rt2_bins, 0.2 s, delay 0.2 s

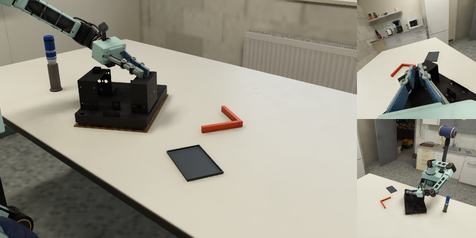R 538 -91 153, 5 -96 -27, -100 -5 0, 13. Base. Camera -203 -953 514, 66 62 -42, 69 -73 0

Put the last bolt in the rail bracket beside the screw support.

0 128 128 128 128 128 128 255 128 128 128
